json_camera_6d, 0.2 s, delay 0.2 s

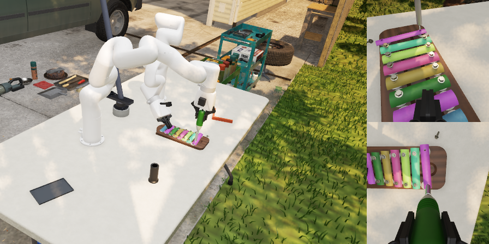R 94 -34 1726, -17 84 52, 89 36 -29, 35. L -86 13 1902, 50 84 -19, -70 27 -66, 0. Camera 1010, 12 -86 -49
{"right": {"position": [0.094, -0.034, 1.726], "rotation": [0.427, -0.412, 0.805, 0.888, 0.356, -0.289], "gripper": 0.035}, "left": {"position": [-0.086, 0.013, 1.902], "rotation": [0.499, -0.469, -0.729, -0.704, 0.271, -0.656], "gripper": 0.000}}

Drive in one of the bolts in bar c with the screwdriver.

{"right": {"position": [0.094, -0.035, 1.725], "rotation": [0.427, -0.412, 0.805, 0.888, 0.356, -0.289], "gripper": 0.026}, "left": {"position": [-0.085, 0.018, 1.906], "rotation": [0.502, -0.459, -0.733, -0.704, 0.274, -0.655], "gripper": 0.001}}
